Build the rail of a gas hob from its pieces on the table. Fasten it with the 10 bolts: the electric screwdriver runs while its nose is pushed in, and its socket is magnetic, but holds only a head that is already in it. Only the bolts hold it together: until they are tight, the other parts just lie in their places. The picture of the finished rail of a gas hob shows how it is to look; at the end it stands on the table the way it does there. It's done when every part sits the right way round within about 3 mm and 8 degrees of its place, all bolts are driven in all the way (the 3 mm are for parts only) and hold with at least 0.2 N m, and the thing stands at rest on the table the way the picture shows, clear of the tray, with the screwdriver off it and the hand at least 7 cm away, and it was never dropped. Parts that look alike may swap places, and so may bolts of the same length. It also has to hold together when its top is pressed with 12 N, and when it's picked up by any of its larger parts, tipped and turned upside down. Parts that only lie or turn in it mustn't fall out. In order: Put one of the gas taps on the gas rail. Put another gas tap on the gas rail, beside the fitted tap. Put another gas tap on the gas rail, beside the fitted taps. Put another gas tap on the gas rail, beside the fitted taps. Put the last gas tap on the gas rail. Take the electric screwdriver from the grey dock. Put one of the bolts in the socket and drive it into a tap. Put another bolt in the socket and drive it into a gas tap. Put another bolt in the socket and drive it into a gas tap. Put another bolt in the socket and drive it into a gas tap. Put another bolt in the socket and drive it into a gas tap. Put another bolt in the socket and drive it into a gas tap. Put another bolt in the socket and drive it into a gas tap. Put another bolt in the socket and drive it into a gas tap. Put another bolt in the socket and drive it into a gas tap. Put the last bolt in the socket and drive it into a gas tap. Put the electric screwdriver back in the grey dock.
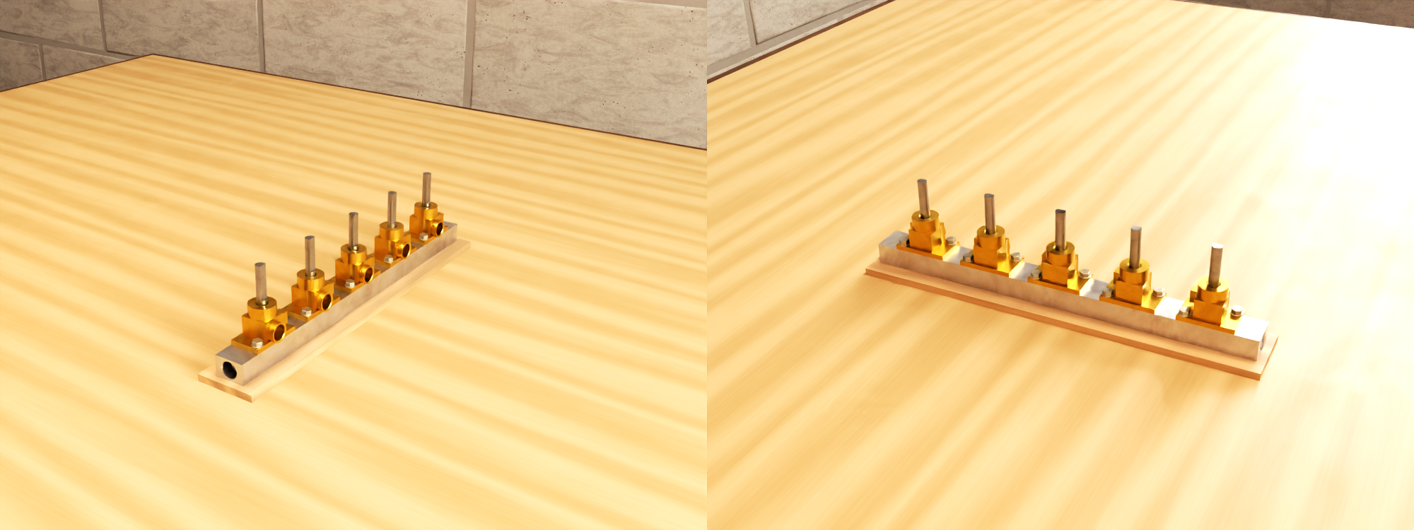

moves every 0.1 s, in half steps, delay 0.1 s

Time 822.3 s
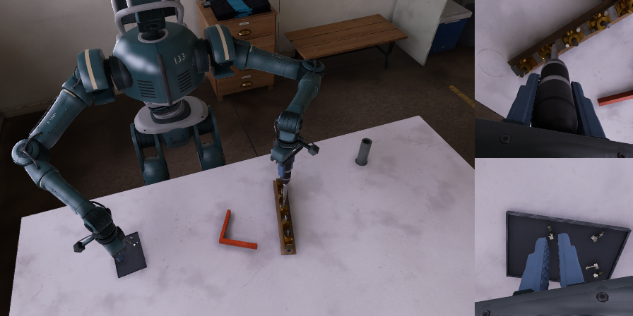C546 R390770408500600500430500571012e334690453 L530729461499600503433501426033e556680531

hold
hold
hold
hold
hold
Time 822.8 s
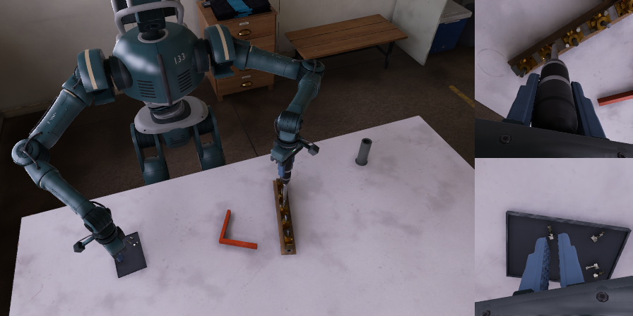C546 R390770408500600500430500571012e334690453 L530729461499600503433501426033e556680531

hold
hold
hold
L500508500
L502502501
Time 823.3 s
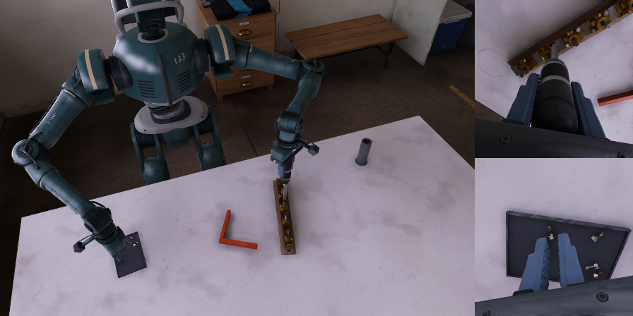C546 R390770408500600500430500571012e334690453 L530729461499600503433501426033e556680531

L501496502
L501492502
L501492502
L499488502
L498490499
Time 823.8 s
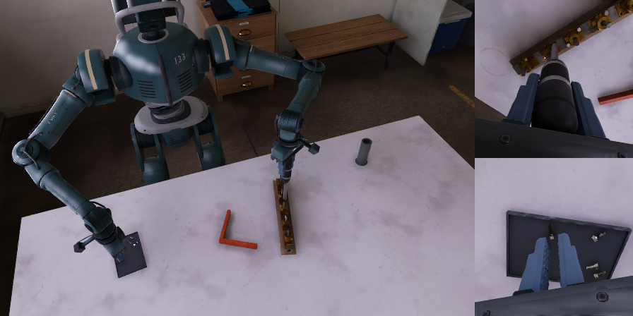C546 R391770408500600501430499571012e334690453 L530727462499600503433502426033e556680531

hold
hold
hold
hold
hold
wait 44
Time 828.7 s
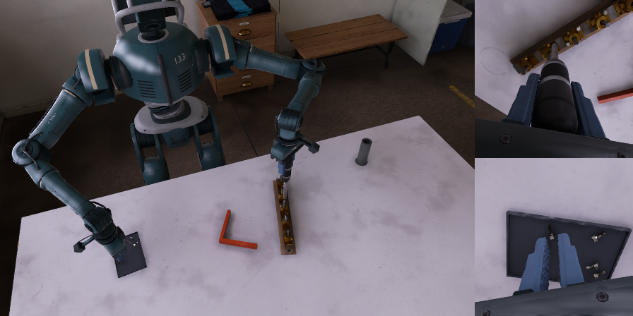C546 R390770408500600500430499571012e334690453 L530727462499600503433502426033e556680530

hold
hold
hold
hold
hold
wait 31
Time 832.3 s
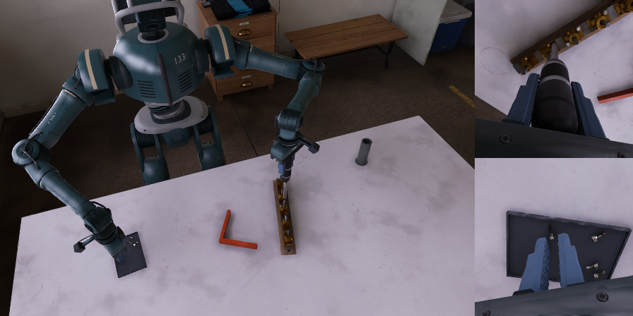C546 R390770408500600500430499571012e334690453 L530727462499600503433502426033e556680530

hold
hold
hold
hold
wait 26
L500504500
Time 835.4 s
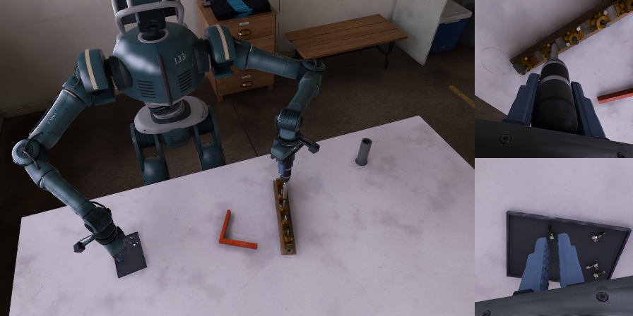C546 R390770408500600500430499571012e334690453 L530727462499600503433502426033e556680530

L502508501
L502512501
L500510500
L500512500
L500512500
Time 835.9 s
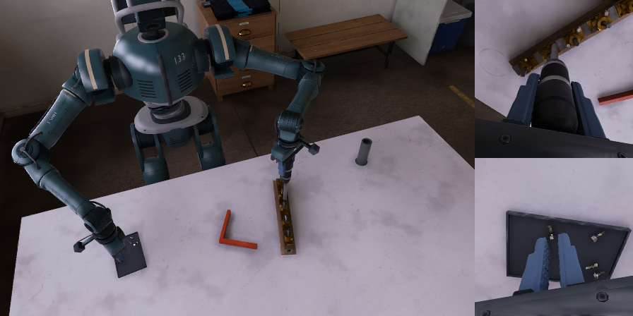C546 R390770408500600500430500571012e334690453 L530729462499600503433502426033e556680530

hold
hold
L499510502
hold
L501510502
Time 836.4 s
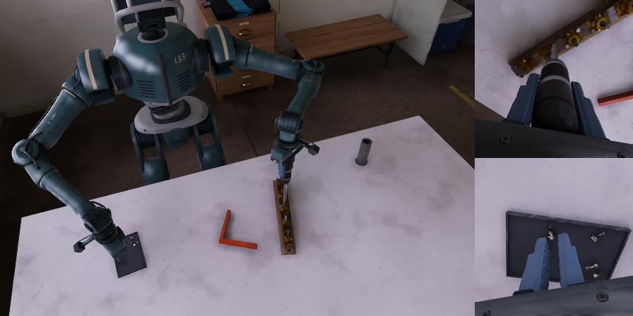C546 R390770408500600500430500571012e334690453 L530729461499600503433501426033e556680531

L501510502
hold
hold
hold
hold
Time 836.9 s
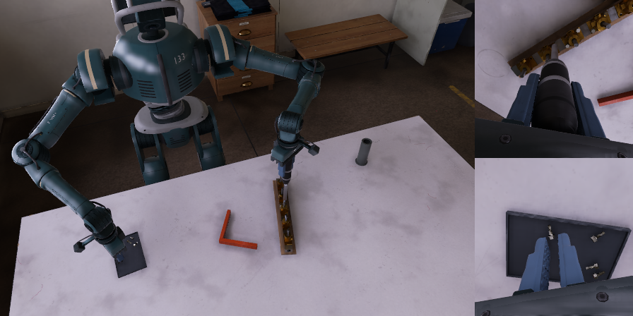C546 R390770408500600500430500571012e334690453 L530729461498600503433501426033e556680531

Le496512499
hold
L499512502
hold
hold
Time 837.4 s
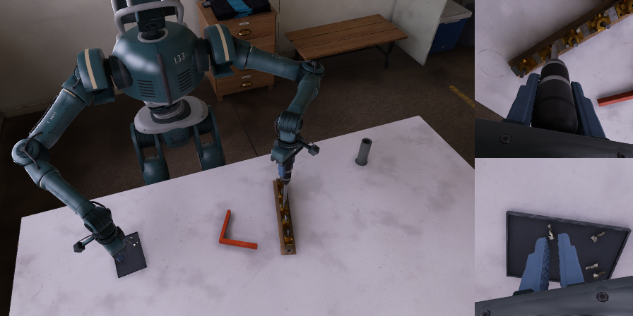C546 R390770408500600500430500571012e334690453 L530729461499600502433501426033e556682531

hold
hold
hold
hold
hold
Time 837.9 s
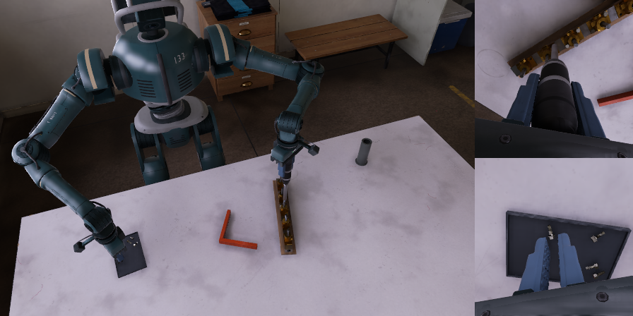C546 R390770408500600500430500571012e334690453 L530729461499600503433501426033e556682531

hold
hold
hold
hold
hold
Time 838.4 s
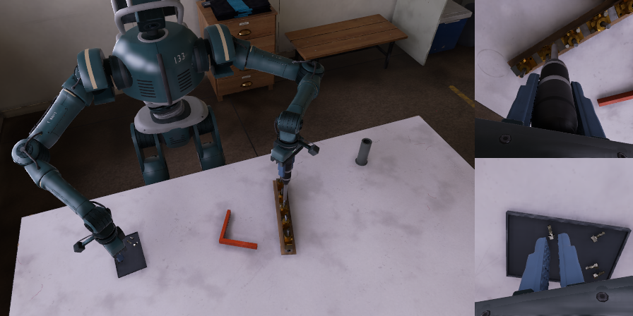C546 R390770408500600500430500571012e334690453 L530729461499600503433501426033e556682531

hold
hold
hold
hold
hold
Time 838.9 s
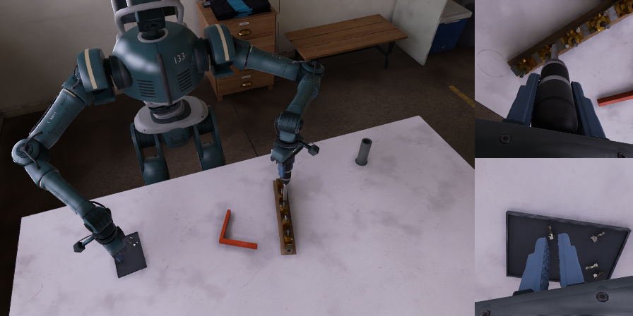C546 R390770408500600500430500571012e334690453 L530729461499600503433501426033e556682531

hold
hold
hold
hold
hold
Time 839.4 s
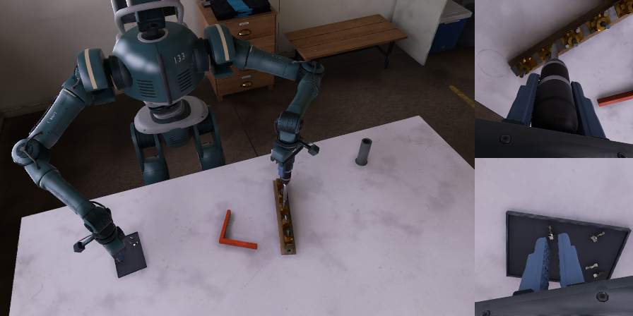C546 R390770408500600500430500571012e334690453 L530729461499600503433501426033e556682531

hold
hold
hold
L501508502
L499504502
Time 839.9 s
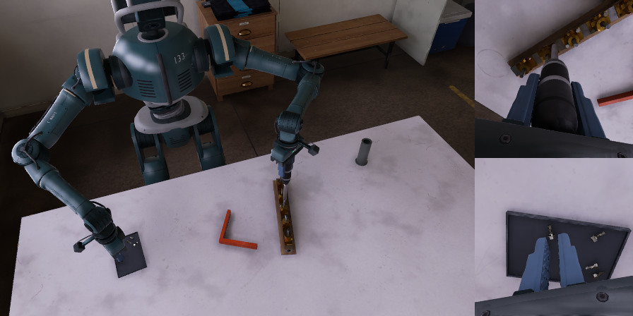C546 R390770408500600500430500571012e334690453 L530729461499600503433501426033e556682531

L499498502
L499492502
L500490500
L501488498
L501488498
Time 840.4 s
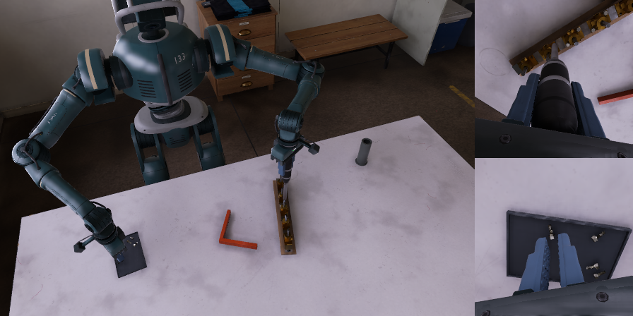C546 R391770408500600501430499571012e334690453 L530727461498600503433501426033e556681530

L500494500
hold
hold
hold
hold
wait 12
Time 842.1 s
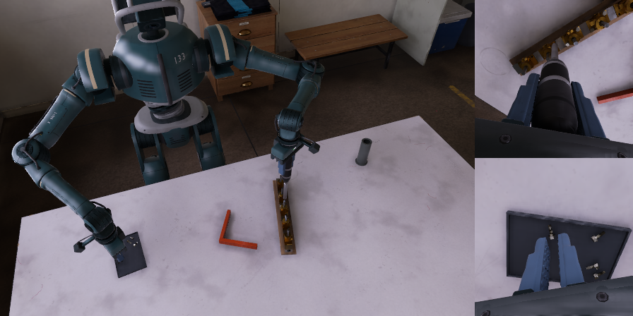C546 R390770408500600500430499571012e334690453 L530727461499600503433502426033e556681530

hold
hold
hold
hold
hold
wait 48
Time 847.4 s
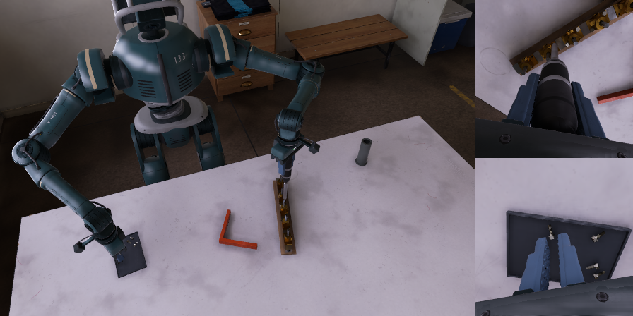C546 R390770408500600500430499571012e334690453 L530727461499600503433502426033e556681530

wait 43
L500502500
L500508500
L500512500
L500510500
L500510500
